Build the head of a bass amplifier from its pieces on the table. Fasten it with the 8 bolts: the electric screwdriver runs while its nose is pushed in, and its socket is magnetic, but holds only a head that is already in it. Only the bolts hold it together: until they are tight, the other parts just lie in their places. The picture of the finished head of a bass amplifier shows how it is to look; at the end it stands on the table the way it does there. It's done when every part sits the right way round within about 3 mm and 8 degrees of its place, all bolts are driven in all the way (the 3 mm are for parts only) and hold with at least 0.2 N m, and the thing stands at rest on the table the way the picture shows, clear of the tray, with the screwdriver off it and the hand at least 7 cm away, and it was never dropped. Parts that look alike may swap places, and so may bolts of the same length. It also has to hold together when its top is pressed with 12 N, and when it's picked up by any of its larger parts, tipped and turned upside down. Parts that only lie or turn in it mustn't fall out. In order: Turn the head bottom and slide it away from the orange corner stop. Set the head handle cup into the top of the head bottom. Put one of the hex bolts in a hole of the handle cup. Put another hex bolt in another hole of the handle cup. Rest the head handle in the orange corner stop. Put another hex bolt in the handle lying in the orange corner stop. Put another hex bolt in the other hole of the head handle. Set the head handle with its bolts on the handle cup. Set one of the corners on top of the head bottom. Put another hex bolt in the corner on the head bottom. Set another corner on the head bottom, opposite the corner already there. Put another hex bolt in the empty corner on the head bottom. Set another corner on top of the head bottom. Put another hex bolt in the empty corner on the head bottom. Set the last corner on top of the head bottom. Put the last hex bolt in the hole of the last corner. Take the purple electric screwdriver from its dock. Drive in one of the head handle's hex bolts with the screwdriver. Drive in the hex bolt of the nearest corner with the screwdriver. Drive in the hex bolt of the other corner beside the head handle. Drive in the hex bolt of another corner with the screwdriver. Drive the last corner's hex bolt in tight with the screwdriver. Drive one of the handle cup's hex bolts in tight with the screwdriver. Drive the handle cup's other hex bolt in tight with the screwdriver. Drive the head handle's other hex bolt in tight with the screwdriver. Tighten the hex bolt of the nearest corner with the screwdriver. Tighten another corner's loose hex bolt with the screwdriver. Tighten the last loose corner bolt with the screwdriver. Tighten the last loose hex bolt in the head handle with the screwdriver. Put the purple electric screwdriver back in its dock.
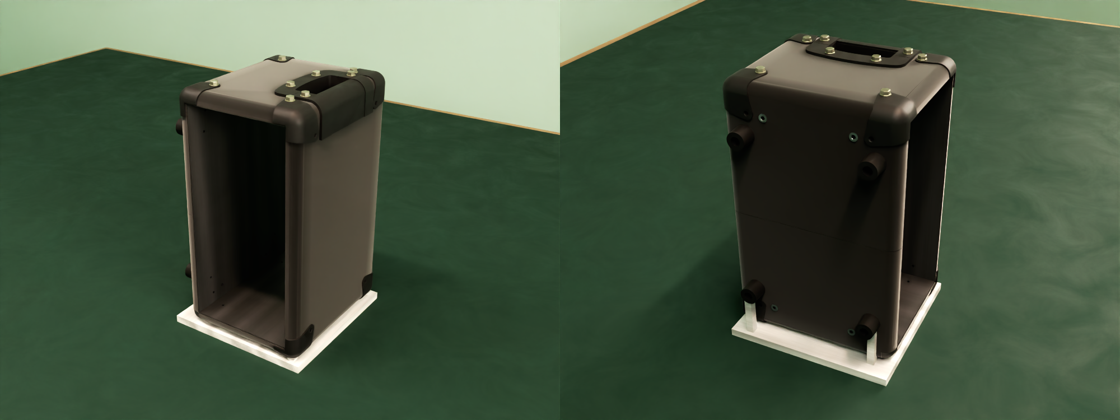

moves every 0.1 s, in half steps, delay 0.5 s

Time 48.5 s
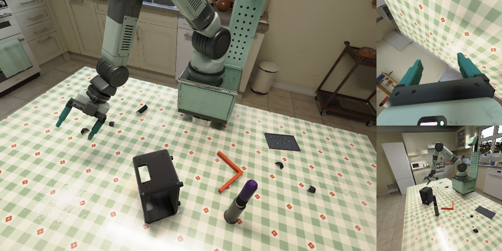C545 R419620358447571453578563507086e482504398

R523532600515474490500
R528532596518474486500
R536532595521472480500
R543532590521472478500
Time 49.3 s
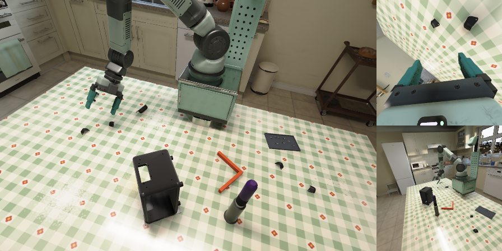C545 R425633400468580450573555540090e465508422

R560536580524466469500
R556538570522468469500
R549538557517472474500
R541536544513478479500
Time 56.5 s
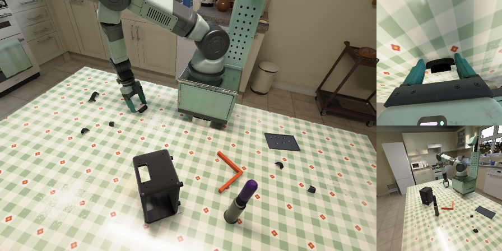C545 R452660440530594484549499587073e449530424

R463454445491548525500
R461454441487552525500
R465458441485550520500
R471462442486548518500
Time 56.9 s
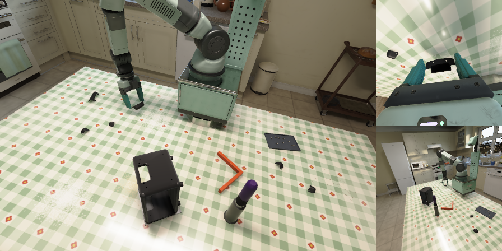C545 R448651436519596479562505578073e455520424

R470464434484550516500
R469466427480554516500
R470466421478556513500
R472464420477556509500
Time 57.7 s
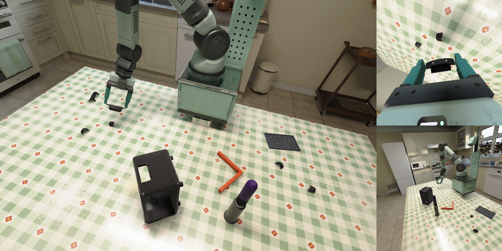C545 R434633409469589466592537512073e470503424

R499462411479550487500
R508460408480548481500
R515462411483544476500
R523464412488540470500
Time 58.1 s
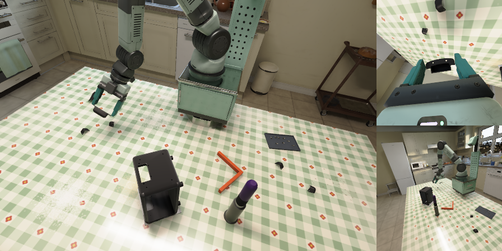C545 R429625390453582468587537467073e479499412

R531466413490538466500
R542466413493534463500
R549468414495530457500
R555470416500526454500
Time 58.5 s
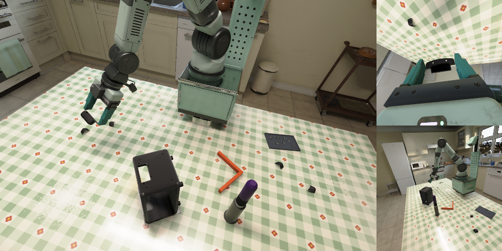C545 R430617371452583474572521434073e490496404

R565474422506522450500
R574476427511518449500
R581478432515512447500
R587480439521508446500
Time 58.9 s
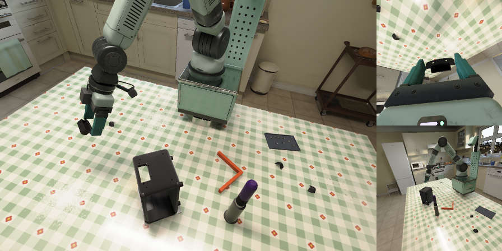C545 R437610353468592479554499416073e501495396

R594484444525502445500
R597488450527498447500
R589496463528494453500
R576502472525492461500
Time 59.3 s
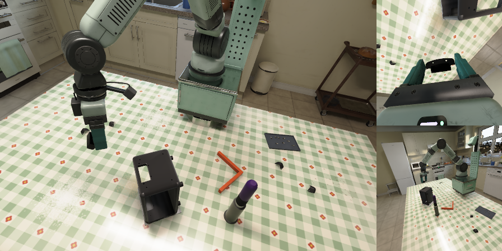C545 R452604336500599487537487408073e502499389

R562508476522492471500
R547512480515494480500
R536516486510496487500
R523514495
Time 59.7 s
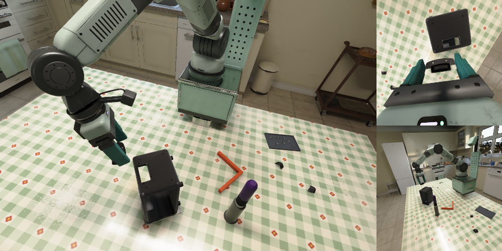C545 R471600324537593504531492405073e498510379

R510508497
R502504498
hold
R500500502
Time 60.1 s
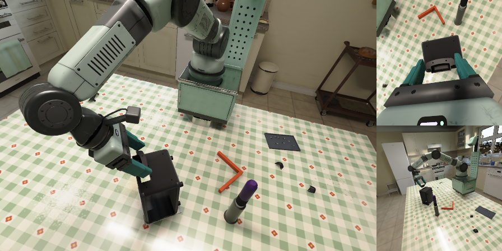C545 R484602319554582519535499406073e495522371

hold
hold
hold
hold
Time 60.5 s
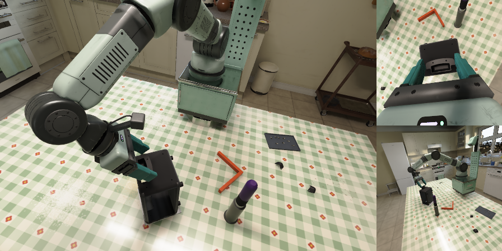C545 R486603319554581520535500406073e496524369

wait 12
R500506500
R500514500
R500516500498500502500
R500510500
hold
hold
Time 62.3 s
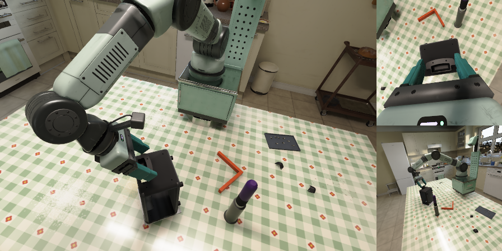C545 R486603319554581520535500406073e496524369

hold
hold
hold
R502504500
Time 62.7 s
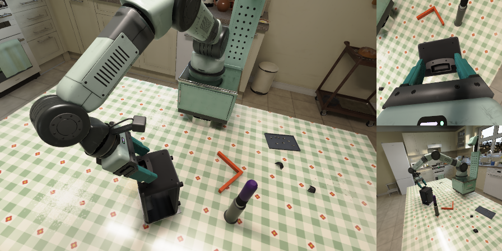C545 R486606319554582519535499406073e496524369

R502508500
R500510500
R500510500
R500510500
R500510500
R498508500
R498506498
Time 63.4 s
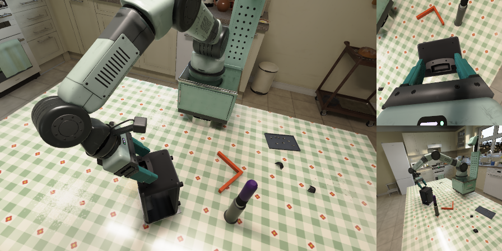C545 R486607319554582519535499406073e496524369

R500506498
R500506500
R500506502
R502506500
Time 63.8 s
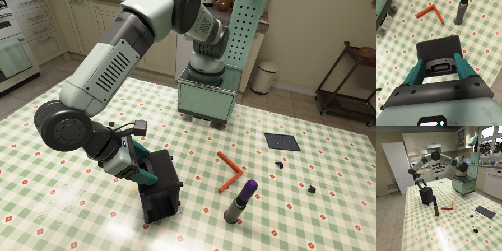C545 R486609319554582519535499406073e496526369

R500500500
hold
hold
hold
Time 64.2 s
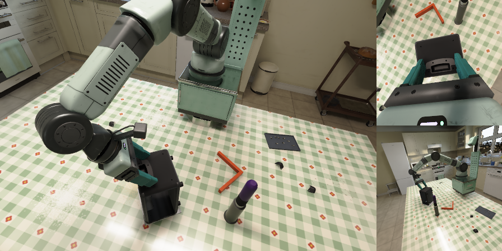C545 R486610319554582519535499406073e495526368

hold
hold
hold
hold
R500500500500500500511
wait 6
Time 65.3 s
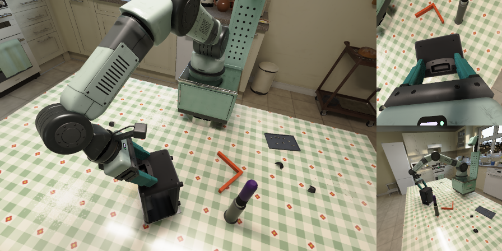C545 R486610319554582519535499406073e495526368

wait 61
R498494500
R496478499
R504464499500498502503
R527460495500494502503
R555466493499486506487
R579480496501474510500
R597490500500466514478
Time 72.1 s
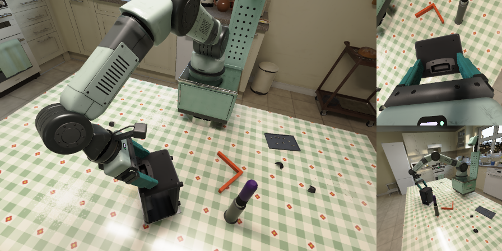C545 R486610319554582519535499406084e495526368

R602498507498462514500
R603504513496460514491
R601510517496460514500
R600514523495458511491
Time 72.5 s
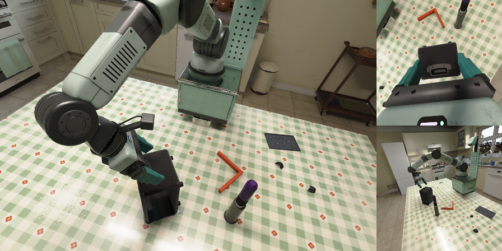C545 R491603318551583522540500408087e500521369

R595516528495456511500
R591518532495456511492
R590520534493456509500
R592524538493454507491
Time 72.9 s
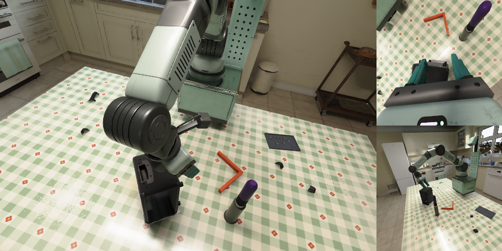C545 R513602319535588532563504422056e516514369

R589524542493454507500
R589526544493452505492
R589530546491452505500
R583532545492452503491
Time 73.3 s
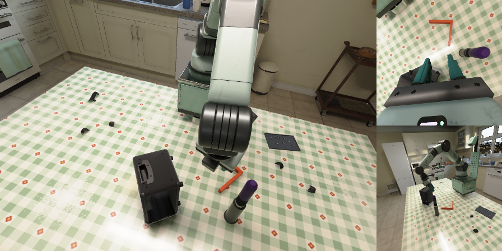C545 R533605325515592537584508446039e531509372

R580532549492450501500
R580532551492448499500
R580532551492448499500
R580532553492448497500
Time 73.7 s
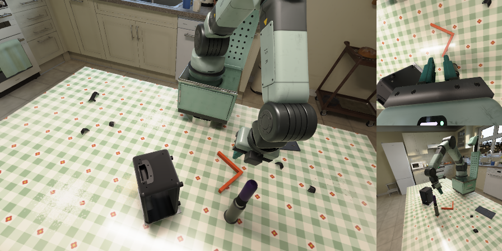C545 R553611334498594534597510478022e544505377

R579534559493448495500
R577536560493446495503
R575540562495444493500
R573542562495444491496
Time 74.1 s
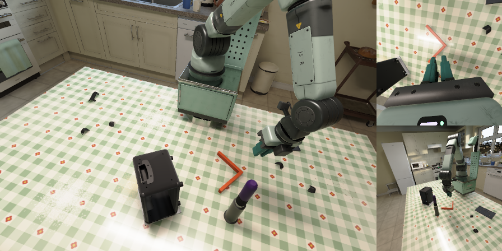C545 R571618344486596525598511515013e556504382

R572544564497444492500
R572546568497444492500
R574546570500442488500
R568546569502442488500
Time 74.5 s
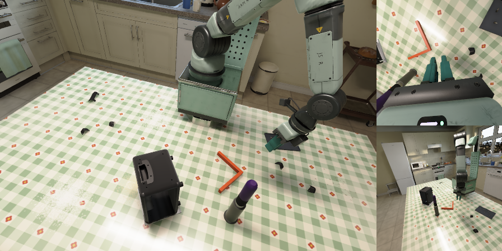C545 R588625356481597512586511551015e566504387

R560548566502442486500
R556550566504444486500
R549550559504450486500
R542546548504458488500
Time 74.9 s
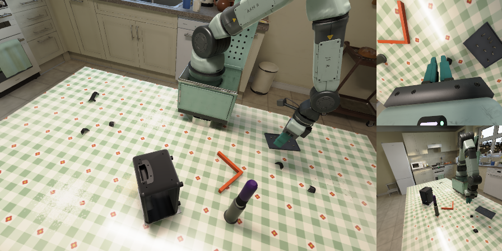C545 R604635370483599502558508581011e577507392

R532542536505466493500
R523540527505476495500
R514534516502488496500
R507524509
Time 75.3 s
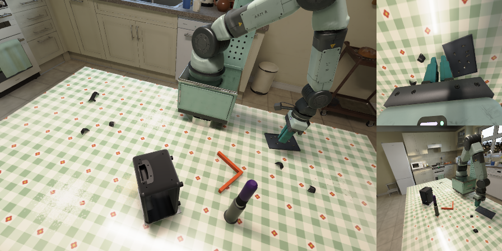C545 R617645385493600498518503598011e587513395

R502512502
hold
R500500500
hold
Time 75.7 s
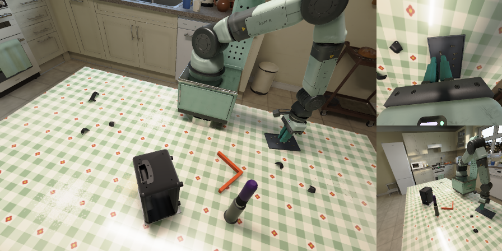C545 R624655394499600501492499600011e594520396

hold
hold
hold
hold
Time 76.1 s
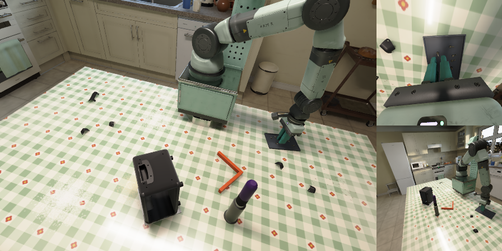C545 R625658395500600501491499600011e596523396

hold
hold
R498500500
R486506498
R466514496
R460516495
R474510497
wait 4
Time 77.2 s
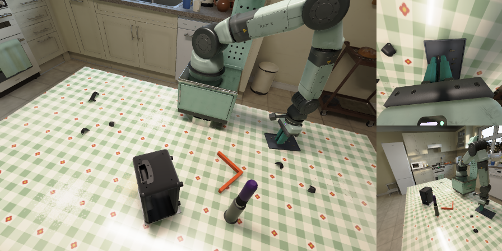C545 R622659394500600501491499600011e596523396

hold
R500502500
R500506500
R500508500
R498508500
R498508500
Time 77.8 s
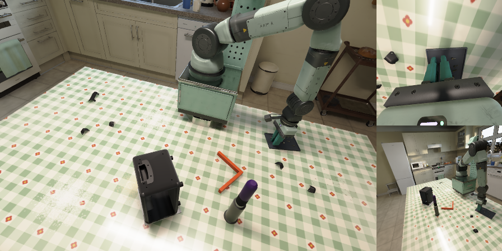C545 R619661394500600501491499600011e597523396

R500506500
R502506500
R500500500500500500489
hold
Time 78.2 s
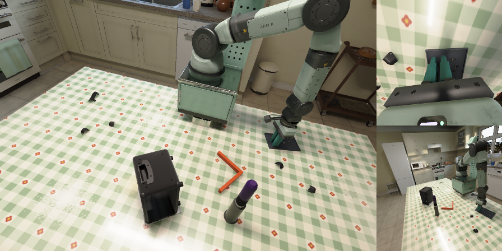C545 R619662394500600501491499600011e597524396

hold
hold
hold
hold
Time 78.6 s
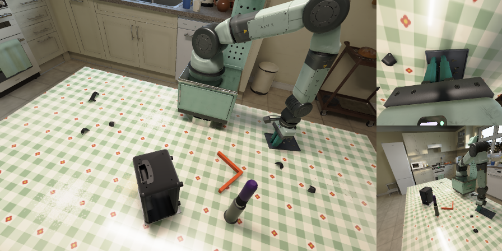C545 R618663394500600501491499600011e598525396

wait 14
R499488496
R495472491
R487454476501506496500
R479442463499512494500
R468438448499516492500
R460438436499518490500
R454444434499518490500
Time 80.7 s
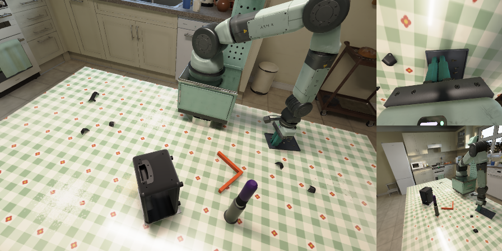C545 R618662394500600501491499600006e597524396

R450448433497516492500
R444450432497516494500
R442454436497514496500
R438454436494512497500
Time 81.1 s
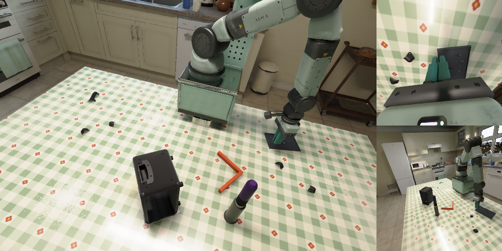C545 R614650386504600500498500600006e586514392

R437456438494510499500
R434458435496510501500
R434460435498508504500
R430460436497504508500
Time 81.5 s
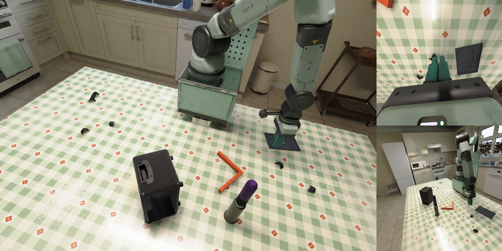C545 R603639372511599498511501599006e567505386

R427464440497500510500
R423466442496498514500
R423468442498498518500
R419466443499496522500
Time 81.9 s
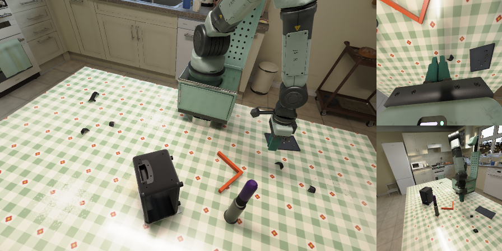C545 R589629358511599493519505598006e550499384

R416462445499492524500
R412466448500490530500
R406470450502488534500
R403472453501486538500
